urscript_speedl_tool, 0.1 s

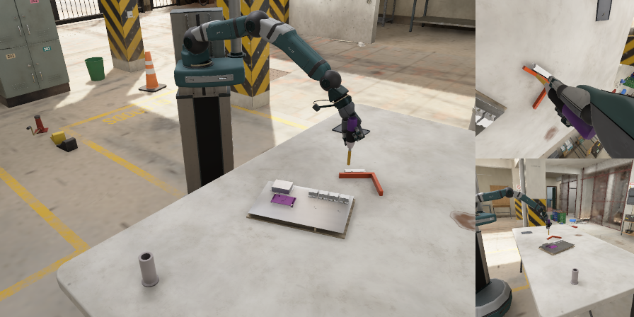R 399 638 1268, 15 51 -85, 61 63 49, 0, tips 71 92 78, 22 50 85, 5 42 72. Base. Camera 815, -2 48 88, 100 4 0

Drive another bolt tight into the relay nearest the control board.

speedl(in_tool([-0.003, 0.168, -0.016, -0.09, -0.09, -0.09]), a=5)
rq_move(255)
set_thumb([0.000, 0.000, 0.000])
set_index([0.000, 0.000, 0.000])
set_middle([0.000, 0.000, 0.000])
set_base([0.000, 0.000, 0.00])
